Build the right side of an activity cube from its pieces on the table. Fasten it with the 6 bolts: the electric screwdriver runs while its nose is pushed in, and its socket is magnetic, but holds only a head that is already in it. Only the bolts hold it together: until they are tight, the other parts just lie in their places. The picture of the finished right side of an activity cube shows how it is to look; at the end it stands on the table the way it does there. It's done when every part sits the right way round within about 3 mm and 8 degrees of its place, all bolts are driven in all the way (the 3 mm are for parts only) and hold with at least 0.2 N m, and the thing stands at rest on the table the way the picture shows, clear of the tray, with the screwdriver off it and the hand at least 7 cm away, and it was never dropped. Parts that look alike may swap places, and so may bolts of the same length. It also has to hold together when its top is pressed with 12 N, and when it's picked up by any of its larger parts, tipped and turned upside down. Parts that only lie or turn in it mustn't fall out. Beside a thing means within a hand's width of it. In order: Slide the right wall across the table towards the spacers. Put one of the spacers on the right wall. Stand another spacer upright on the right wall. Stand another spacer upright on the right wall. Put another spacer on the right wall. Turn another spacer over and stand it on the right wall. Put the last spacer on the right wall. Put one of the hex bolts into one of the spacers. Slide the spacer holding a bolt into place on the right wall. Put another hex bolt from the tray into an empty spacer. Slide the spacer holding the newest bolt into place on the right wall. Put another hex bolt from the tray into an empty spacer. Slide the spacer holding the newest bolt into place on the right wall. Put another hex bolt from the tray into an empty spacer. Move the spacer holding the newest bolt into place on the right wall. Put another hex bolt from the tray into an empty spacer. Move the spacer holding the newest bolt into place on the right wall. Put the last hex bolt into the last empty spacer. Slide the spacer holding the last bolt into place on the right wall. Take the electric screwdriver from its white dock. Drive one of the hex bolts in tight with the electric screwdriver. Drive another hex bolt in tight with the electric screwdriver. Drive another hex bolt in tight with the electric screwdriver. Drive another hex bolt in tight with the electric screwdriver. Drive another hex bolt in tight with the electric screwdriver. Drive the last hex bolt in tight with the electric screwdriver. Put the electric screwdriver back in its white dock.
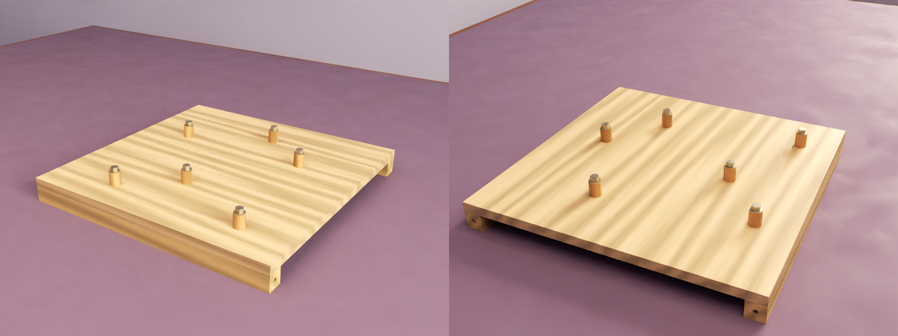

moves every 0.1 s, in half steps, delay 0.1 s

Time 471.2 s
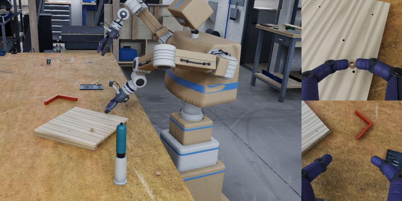C522 R437605687451585479461500592070t500456646i500543647e485547753 L453659609434575502503500600008t500513629i500488629e519578566

hold
hold
hold
hold
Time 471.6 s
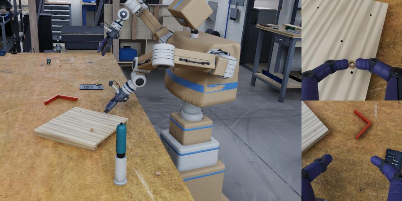C522 R437605688452585479461500592070t500456646i500543647e485547753 L453659610434575502503500600008t500513629i500488629e519578566

hold
hold
hold
hold
hold
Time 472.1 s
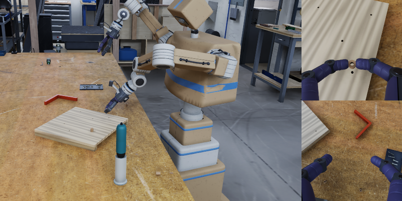C522 R437605688452585479461500592070t500456646i500543647e485547753 L453659610434575502502500600008t500513629i500488629e519578566

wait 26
Lt500498500
hold
Lt500497499
hold
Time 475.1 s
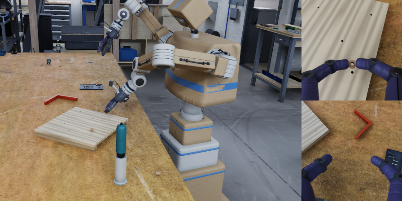C522 R437605688452585479461500592070t500456646i500543647e485547753 L453659610434575502502500600009t500514630i500489629e519578566

hold
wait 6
Lt500496498
hold
L503498499
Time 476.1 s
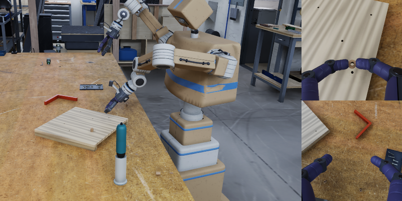C522 R437605688452585479461500592070t500456646i500543647e485547753 L453659610434575502502500600008t500513630i500488630e519578566

L500504494503500499500
L499512491
L501520492
L503524497
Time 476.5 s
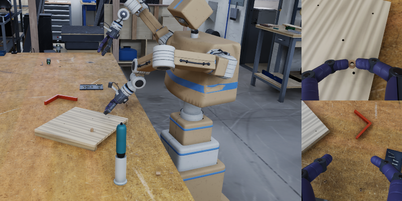C522 R437605687452585479461500592070t500456646i500543647e485547753 L453662609434575502502499600008t500513630i500488630e519580564

L503524499
L503518499
L504512499
L504506499t500498499i500503499
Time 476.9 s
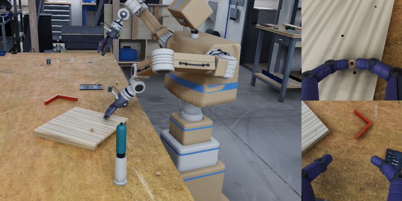C522 R437605688452585479461500592070t500456646i500543647e485547753 L453667609434575502502499600008t500513630i500488630e519584565

Lt500499500i500501500
Lt500502500i500499500
Lt500504500i500497500
Lt500506500i500494499
